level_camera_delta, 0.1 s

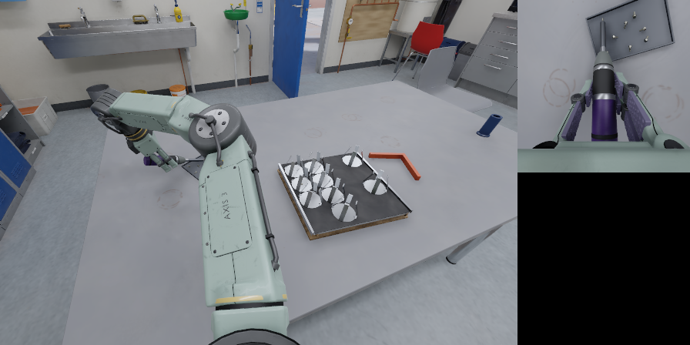R -310 486 596, 21 93 29, 52 14 -84, 32. Base. Camera 546, 0 67 74, 100 0 0

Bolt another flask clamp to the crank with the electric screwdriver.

R504500502499500501488 B500500500
